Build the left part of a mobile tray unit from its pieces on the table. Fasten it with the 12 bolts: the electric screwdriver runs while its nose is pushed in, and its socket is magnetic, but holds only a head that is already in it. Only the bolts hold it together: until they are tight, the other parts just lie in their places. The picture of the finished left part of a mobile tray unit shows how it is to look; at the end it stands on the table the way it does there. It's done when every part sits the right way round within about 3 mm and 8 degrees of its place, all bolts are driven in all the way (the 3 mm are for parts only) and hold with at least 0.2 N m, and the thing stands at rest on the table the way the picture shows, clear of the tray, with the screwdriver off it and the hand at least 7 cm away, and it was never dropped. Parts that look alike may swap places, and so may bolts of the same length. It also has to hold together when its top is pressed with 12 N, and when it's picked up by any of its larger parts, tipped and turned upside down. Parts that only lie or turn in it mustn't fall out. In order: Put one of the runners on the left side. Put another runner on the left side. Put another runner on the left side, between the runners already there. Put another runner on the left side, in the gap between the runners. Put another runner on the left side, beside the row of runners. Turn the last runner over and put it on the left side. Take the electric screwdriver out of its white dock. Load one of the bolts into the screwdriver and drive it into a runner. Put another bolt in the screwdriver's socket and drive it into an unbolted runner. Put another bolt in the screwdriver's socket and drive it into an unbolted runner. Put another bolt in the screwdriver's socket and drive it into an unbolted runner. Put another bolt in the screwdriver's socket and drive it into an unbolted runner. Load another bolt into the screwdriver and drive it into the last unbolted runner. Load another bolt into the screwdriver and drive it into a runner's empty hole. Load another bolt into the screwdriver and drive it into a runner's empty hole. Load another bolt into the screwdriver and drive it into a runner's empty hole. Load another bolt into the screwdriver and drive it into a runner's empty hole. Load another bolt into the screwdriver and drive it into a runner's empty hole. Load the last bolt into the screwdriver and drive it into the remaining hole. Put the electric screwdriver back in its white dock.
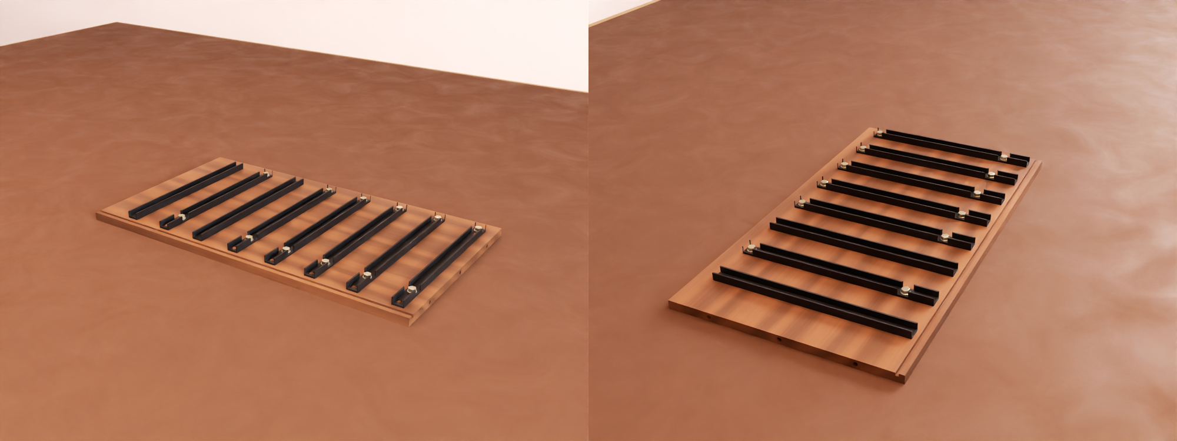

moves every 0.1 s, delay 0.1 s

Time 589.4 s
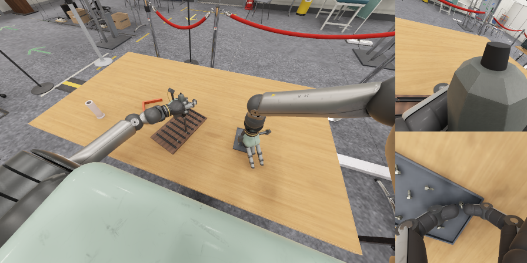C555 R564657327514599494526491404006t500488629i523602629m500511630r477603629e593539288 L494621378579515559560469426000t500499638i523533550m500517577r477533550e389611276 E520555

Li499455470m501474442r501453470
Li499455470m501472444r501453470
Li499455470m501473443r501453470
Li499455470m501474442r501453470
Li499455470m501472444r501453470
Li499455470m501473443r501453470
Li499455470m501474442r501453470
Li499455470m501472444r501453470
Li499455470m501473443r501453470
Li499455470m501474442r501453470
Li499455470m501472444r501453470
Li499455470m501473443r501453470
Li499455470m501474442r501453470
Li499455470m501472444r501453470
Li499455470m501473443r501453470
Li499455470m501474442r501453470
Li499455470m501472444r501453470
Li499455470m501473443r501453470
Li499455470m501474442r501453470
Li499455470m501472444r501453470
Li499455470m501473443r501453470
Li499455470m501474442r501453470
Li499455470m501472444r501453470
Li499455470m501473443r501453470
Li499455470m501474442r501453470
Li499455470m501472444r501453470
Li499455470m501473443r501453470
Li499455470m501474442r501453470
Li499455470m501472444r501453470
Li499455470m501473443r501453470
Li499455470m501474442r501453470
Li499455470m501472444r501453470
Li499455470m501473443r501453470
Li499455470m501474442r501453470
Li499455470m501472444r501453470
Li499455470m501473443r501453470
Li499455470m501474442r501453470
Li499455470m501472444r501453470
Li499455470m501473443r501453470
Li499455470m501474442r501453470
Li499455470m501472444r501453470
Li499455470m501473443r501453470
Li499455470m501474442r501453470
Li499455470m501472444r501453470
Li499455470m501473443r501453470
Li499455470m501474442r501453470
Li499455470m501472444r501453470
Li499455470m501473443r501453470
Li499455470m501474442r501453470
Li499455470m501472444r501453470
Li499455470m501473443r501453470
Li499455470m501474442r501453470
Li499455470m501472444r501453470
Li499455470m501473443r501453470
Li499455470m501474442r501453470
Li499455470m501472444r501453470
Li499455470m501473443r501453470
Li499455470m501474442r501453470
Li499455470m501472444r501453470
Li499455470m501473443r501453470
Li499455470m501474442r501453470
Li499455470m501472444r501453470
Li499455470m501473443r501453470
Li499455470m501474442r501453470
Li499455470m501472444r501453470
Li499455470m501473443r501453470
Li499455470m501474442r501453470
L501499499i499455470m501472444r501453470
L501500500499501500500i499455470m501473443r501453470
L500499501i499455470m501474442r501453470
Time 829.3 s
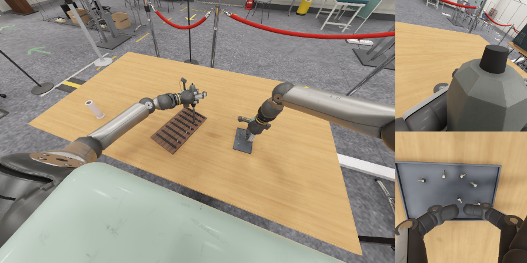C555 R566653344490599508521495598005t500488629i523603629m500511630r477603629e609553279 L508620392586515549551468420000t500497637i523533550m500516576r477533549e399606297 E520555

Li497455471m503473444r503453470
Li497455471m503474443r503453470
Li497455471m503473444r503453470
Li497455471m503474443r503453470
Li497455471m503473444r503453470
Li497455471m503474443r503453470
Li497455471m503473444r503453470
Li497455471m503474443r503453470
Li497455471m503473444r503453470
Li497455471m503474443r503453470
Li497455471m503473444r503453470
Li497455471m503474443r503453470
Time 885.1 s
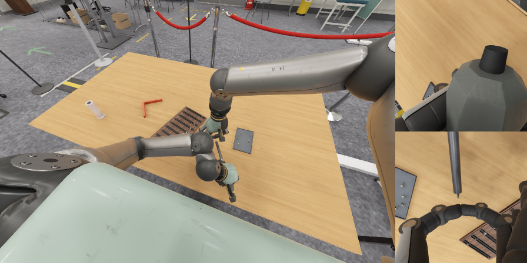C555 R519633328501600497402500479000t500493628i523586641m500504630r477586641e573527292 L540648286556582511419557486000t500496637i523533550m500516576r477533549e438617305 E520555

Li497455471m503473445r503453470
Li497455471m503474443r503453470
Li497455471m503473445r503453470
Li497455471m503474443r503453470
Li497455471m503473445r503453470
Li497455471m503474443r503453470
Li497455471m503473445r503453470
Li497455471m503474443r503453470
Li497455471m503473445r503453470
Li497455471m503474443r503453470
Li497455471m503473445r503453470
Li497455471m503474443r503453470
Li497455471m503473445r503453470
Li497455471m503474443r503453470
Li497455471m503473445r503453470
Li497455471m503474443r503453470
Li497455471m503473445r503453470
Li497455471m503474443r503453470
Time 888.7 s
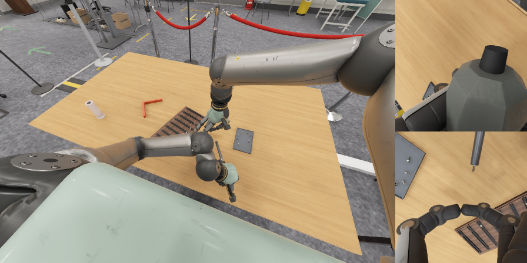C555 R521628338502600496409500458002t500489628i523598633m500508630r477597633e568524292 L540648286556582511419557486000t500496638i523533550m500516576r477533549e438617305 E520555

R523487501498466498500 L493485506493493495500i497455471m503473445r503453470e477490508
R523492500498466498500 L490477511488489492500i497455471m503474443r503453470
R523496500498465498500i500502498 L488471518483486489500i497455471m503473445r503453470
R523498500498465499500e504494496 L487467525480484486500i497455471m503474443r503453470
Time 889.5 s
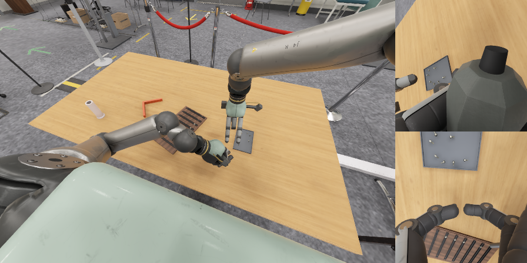C555 R541622340511599497489498401006t500488629i523601631m500511630r477603629e570512287 L533627303577564504453560436000t500496638i523533550m500516576r477533549e409608303 E520555

R524509496498466498500e518508499 L490470559479482484500i497455471m503473445r503453470
R523511497498465499500e522512500 L487474564479481483500i497455471m503474444r503453470
R523512497498465499500e523513499 L485478569478481483500i497455471m503473445r503453470e490501489
R523516496498465498500e522515499 L485484570478481484500i497455471m503474444r503453470
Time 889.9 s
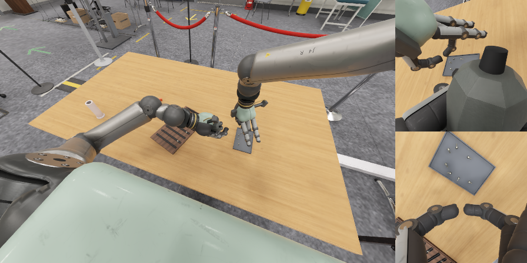C555 R551626340514599500539495408006t500488629i523601631m500511630r477603629e579515287 L528613330589545510488542410000t500496638i523533550m500516576r477533549e398604299 E520555

R522520495499466498500e522517499 L484489569479481485500t500485492i497455471m503473445r503453470
R522524495499466498500e525523498 L482493570479481485500i497455471m503474444r503453470
R521529494498468498500e522525499 L482499572479481485500i497455471m503473445r503453470
R520533495498471499500 L485505575479481485500i497455471m503474444r503453470
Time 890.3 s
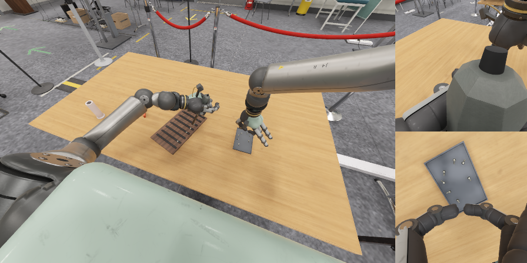C555 R561635338515599506580491440006t500488629i523601631m500511630r477603629e589522286 L520608361593528523522508403000t500496637i523533550m500516576r477533549e399606296 E520555

R515532497499477499500e514525500 L490511568482483487500i497455471m503473445r503453470
R510528497500484499500 L495517554485486490500i497455471m503474444r503453470
R506520497500491500500 L498517538489490493500i497455471m503473445r503453470
R502512498500496500500e503514502 L499516524493493496500i497455471m503474444r503453470
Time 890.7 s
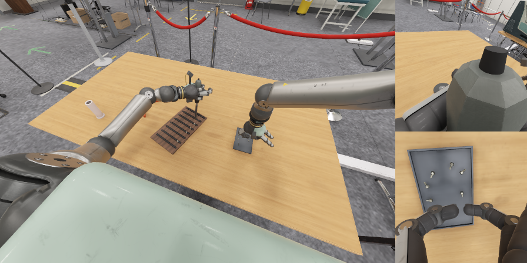C555 R567649337515599508595488472006t500488629i523601631m500511630r477603629e595532285 L515612391590517539542475413000t500496637i523533550m500516576r477533549e409611300 E520555

R501506498 L500513510497496499500t500486493i497455471m503473445r503453470
L501508501i497455471m503474444r503453470
R500499499 L502504498i497455471m503473445r503453470
Li497455471m503474444r503453470
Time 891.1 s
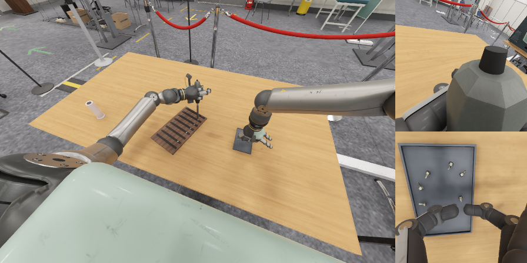C555 R568653337514599509596488475006t500488629i523601631m500511630r477603629e596536286 L514619398589515544546468418000t500496637i523533550m500516576r477533549e414613300 E520555

Li497455471m503473445r503453470
L501498498499500501500i497455471m503474444r503453470
Li497455471m503473445r503453470
Li497455471m503474444r503453470
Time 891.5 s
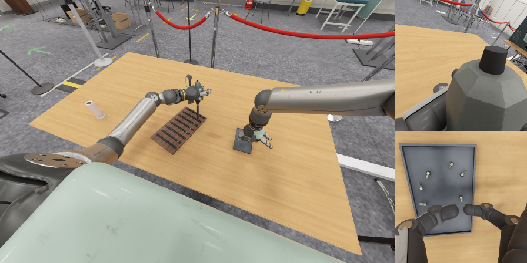C555 R568653337514599509596488475006t500488629i523601631m500511630r477603629e596536286 L515620398588516544547468418000t500496637i523533550m500516576r477533549e414613300 E520555

Li497455471m503473445r503453470
Li497455471m503474444r503453470
Li497455471m503473445r503453470
Li497455471m503474444r503453470
Li497455471m503473445r503453470
Li497455471m503474444r503453470
Li497455471m503473445r503453470
Li497455471m503474444r503453470
Li497455471m503473445r503453470
Li497455471m503474444r503453470
Li497455471m503473445r503453470
Li497455471m503474444r503453470
Li497455471m503473445r503453470
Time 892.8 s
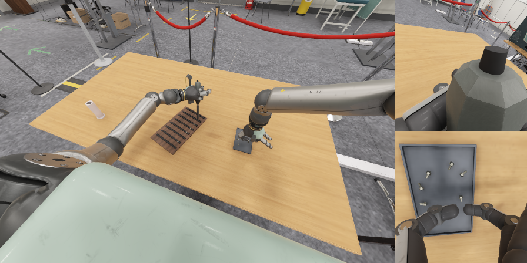C555 R568653337514599509596488475006t500488629i523601631m500511630r477603629e596536286 L515620398588516544547467418000t500496637i523533550m500516576r477533549e414613300 E520555

Li497455471m503474444r503453470
Li497455471m503473445r503453470
Li497455471m503474444r503453470
Li497455471m503473445r503453470
Li497455471m503474444r503453470
Li497455471m503473445r503453470
Lt500487493i497455471m503474444r503453470
Li497455471m503473445r503453470
Li497455471m503474444r503453470
Lt500487494i497455471m503473445r503453470
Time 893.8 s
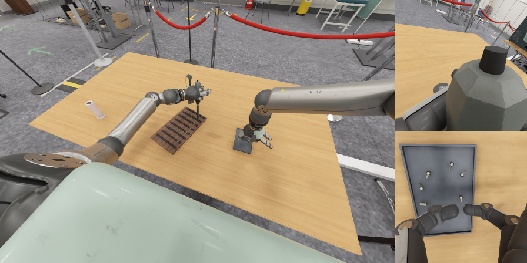C555 R568653337514599509596488475006t500488629i523601631m500511630r477603629e596536286 L515620398588516544547467418000t500496637i523533550m500516576r477533549e414613300 E520555

Li497455471m503474444r503453470
Li497455471m503473445r503453470
Li497455471m503474444r503453470
Li497455471m503473445r503453470
Li497455471m503474444r503453470
Li497455471m503473445r503453470
Li497455471m503474444r503453470
Li497455471m503473445r503453470
Li497455471m503474444r503453470
Li497455471m503473445r503453470
Li497455471m503474444r503453470
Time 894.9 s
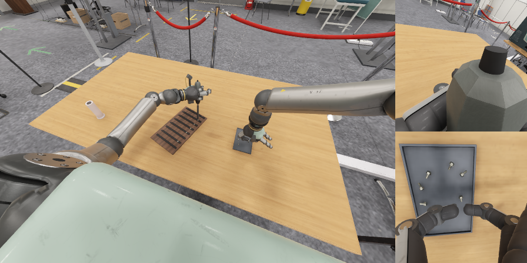C555 R568653337514599509596488475006t500488629i523601631m500511630r477603629e596536286 L515620398588516544547467418000t500496637i523533550m500516576r477533549e414613300 E520555

R501500499 Li497455471m503473445r503453470
R501501499500499500500 Li497455471m503474444r503453470
R501502499500498500500 Li497455471m503473445r503453470
R501502499500498500500 Li497455471m503474444r503453470
R502503499501498500500 Li497455471m503473445r503453470
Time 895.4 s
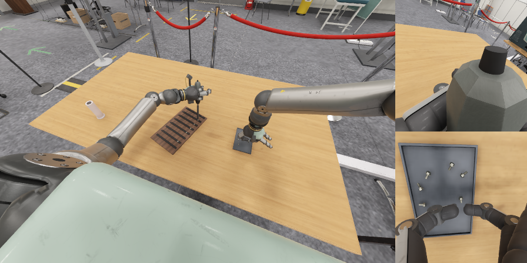C555 R568654337514599509597488477006t500488629i523601631m500511630r477603629e596537286 L515620398588516544547467418000t500496637i523533550m500516576r477533549e414613300 E520555

R503504498501498500500 Li497455471m503474444r503453470
R502505498500498500500e504510499 Li497455471m503473445r503453470
R501505499 Li497455471m503474444r503453470
R500506499500499501500e503512500 Li497455471m503473445r503453470
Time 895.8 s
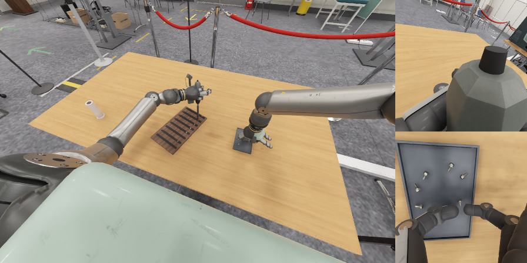C555 R569656337514599510597488480006t500488629i523601631m500511630r477603629e597538286 L515620398588516544547467418000t500496637i523533550m500516576r477533549e414613300 E520555

R500505499e503512499 Li497455471m503474444r503453470
R500504498500500500500e503512500 Li497455471m503473445r503453470e501500502
R500502498 Li497455471m503474444r503453470
R501499499e497498502 Li497455471m503473445r503453470
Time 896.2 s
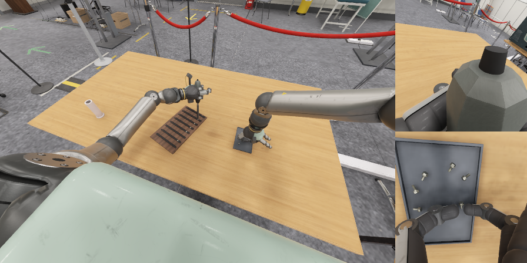C555 R568657337513599509597489480005t500488628i523601631m500511630r477603629e599542285 L515619398588516544547467418000t500496637i523533550m500516576r477533549e414614300 E520555

L501501498t500486493i497455471m503474444r503453470
Rt500499501 Li497455471m503473445r503453470
Li497455471m503474444r503453470
Li497455471m503473445r503453470
Li497455471m503474444r503453470
Rt500499501 Li497455471m503473445r503453470
Li497455471m503474444r503453470
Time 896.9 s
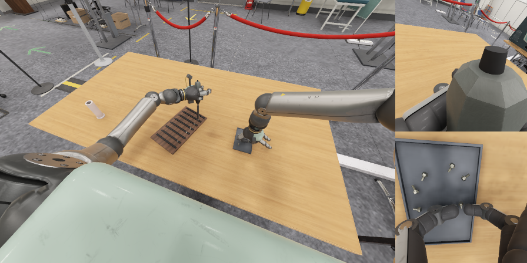C555 R568658337514599510597489480006t500488628i523601631m500511630r477603629e598542285 L515620398588516544547467418000t500496637i523533550m500516576r477533549e414613300 E520555

Li497455471m503473445r503453470
Li497455471m503474444r503453470
Rt500499501 Li497455471m503473445r503453470
Li497455471m503474444r503453470
Li497455471m503473445r503453470
Li497455471m503474444r503453470
Li497455471m503473445r503453470
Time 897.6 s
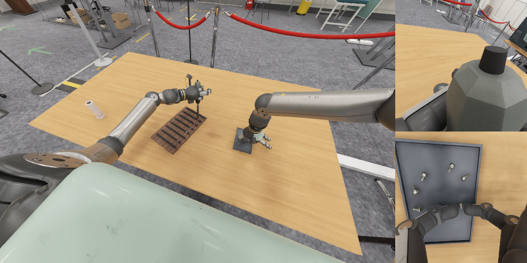C555 R568658337514599510597489480006t500488629i523601631m500511630r477603629e598542285 L515620398588516544547467418000t500496637i523533550m500516576r477533549e414613300 E520555

Li497455471m503474444r503453470
Rt500498501 Li497455471m503473445r503453470
Li497455471m503474444r503453470
Li497455471m503473445r503453470
Li497455471m503474444r503453470
Li497455471m503473445r503453470
Li497455471m503474444r503453470
Li497455471m503473445r503453470
Li497455471m503474444r503453470
Li497455471m503473445r503453470
Li497455471m503474444r503453470
Li497455471m503473445r503453470
Li497455471m503474444r503453470
Li497455471m503473445r503453470
Rt500499502 Li497455471m503474444r503453470
Lt500486492i497455471m503473445r503453470
Li497455471m503474444r503453470
Li497455471m503473445r503453470
Rt500499501 Li497455471m503474444r503453470
Li497455471m503473445r503453470
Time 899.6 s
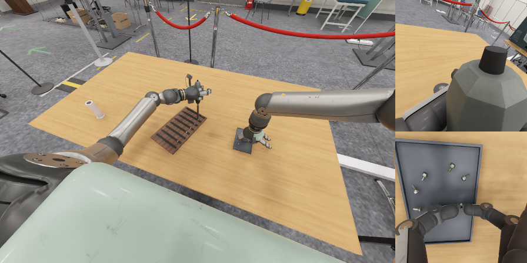C555 R568657337513599510597489480006t500487629i523601631m500511630r477603629e598542286 L515620398588516544547467418000t500495636i523533550m500516576r477533549e414613301 E520555

Lt500487494i497455471m503474444r503453470
Li497455471m503473445r503453470
Li497455471m503474444r503453470
Li497455471m503473445r503453470
Li497455471m503474444r503453470
Li497455471m503473445r503453470
Li497455471m503474444r503453470
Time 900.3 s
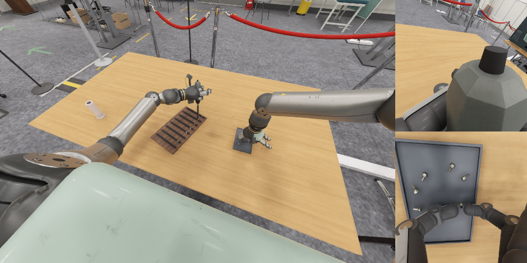C555 R568657337513599510597489480006t500487629i523601631m500511630r477603629e598542285 L515620398588516544547467418000t500496637i523533550m500516576r477533549e414613301 E520555

Rt500499500 Li497455471m503473445r503453470
Li497455471m503474444r503453470
Li497455471m503473445r503453470
Li497455471m503474444r503453470
Li497455471m503473445r503453470
Li497455471m503474444r503453470
Rt500499501 Li497455471m503473445r503453470
Li497455471m503474444r503453470
Li497455471m503473445r503453470
Li497455471m503474444r503453470
Li497455471m503473445r503453470
Li497455471m503474444r503453470
Li497455471m503473445r503453470
Li497455471m503474444r503453470
Lt500487494i497455471m503473445r503453470
Li497455471m503474444r503453470
Li497455471m503473445r503453470
Li497455471m503474444r503453470
Li497455471m503473445r503453470
Li497455471m503474444r503453470
Li497455471m503473445r503453470
Li497455471m503474444r503453470
Li497455471m503473445r503453470
Li497455471m503474444r503453470
Li497455471m503473445r503453470
Lt500486493i497455471m503474444r503453470
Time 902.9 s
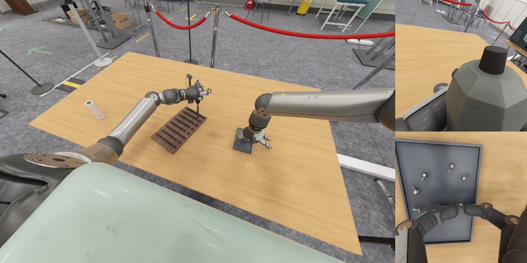C555 R568657337514599510597489480006t500487629i523601631m500511630r477603629e598542285 L515620398588516544547467418000t500496637i523533550m500516576r477533549e414613300 E520555

Li497455471m503473445r503453470
Li497455471m503474444r503453470
Li497455471m503473445r503453470
Li497455471m503474444r503453470
Li497455471m503473445r503453470
Li497455471m503474444r503453470
Li497455471m503473445r503453470
Li497455471m503474444r503453470
Li497455471m503473445r503453470
Li497455471m503474444r503453470
Lt500486492i497455471m503473445r503453470
Li497455471m503474444r503453470
Li497455471m503473445r503453470
Li497455471m503474444r503453470
Li497455471m503473445r503453470
Li497455471m503474444r503453470
Li497455471m503473445r503453470
Rt500499502 Lt500487494i497455471m503474444r503453470
Li497455471m503473445r503453470
Li497455471m503474444r503453470
Li497455471m503473445r503453470
Rt500499501 Li497455471m503474444r503453470
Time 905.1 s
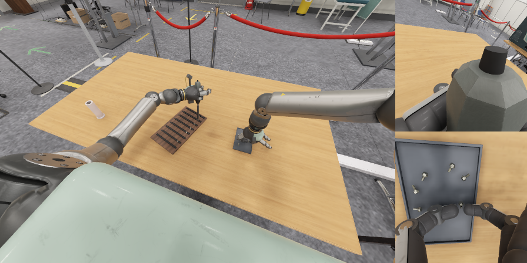C555 R568657337513599510597489480006t500488629i523601631m500511630r477603629e598542286 L515620398588516544547467418000t500496637i523533550m500516576r477533549e414613301 E520555

Li497455471m503473445r503453470
Li497455471m503474444r503453470
Li497455471m503473445r503453470
Li497455471m503474444r503453470
Li497455471m503473445r503453470
Rt500499500 Li497455471m503474444r503453470
Li497455471m503473445r503453470
Li497455471m503474444r503453470
Li497455471m503473445r503453470
Li497455471m503474444r503453470
Li497455471m503473445r503453470
Li497455471m503474444r503453470
Li497455471m503473445r503453470
Li497455471m503474444r503453470
Li497455471m503473445r503453470
R500500498 Li497455471m503474444r503453470
Rt500499501 L500499499i497455471m503473445r503453470
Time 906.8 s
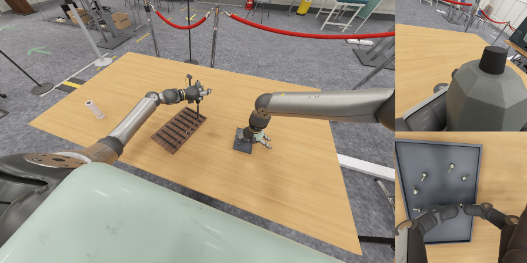C555 R568657337514599510597489480006t500487629i523601631m500511630r477603629e598542285 L515620398588516544547467418000t500496637i523533550m500516576r477533549e414613300 E520555

L500500500i497455471m503474444r503453470
L501501500i497455471m503473445r503453470
L501502499i497455471m503474444r503453470
L501503498i497455471m503473445r503453470
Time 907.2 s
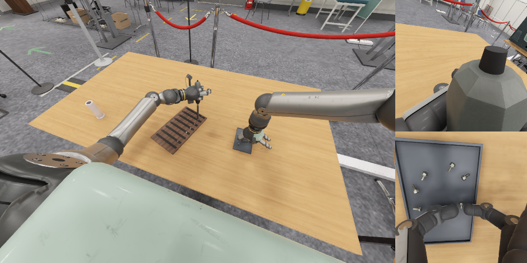C555 R568658337514599510597489480006t500487629i523601631m500511630r477603629e598542285 L515620399588516544547467418000t500496637i523533550m500516576r477533549e414613301 E520555

L501503498i497455471m503474444r503453470
R500499499 L500498499i497455471m503473445r503453470
L500498498i497455471m503474444r503453470
Li497455471m503473445r503453470
